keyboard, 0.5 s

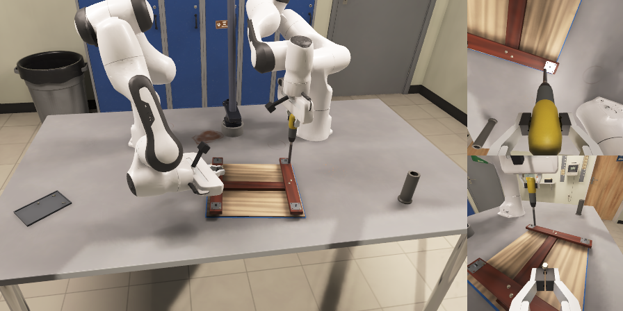R -31 677 942, 87 14 47, 48 0 -88, 2. L 224 597 1143, 2 100 1, -33 0 95, 34. Camera 1576, 1 55 84, 100 -2 0

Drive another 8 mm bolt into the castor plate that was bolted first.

R> x2 L> x34
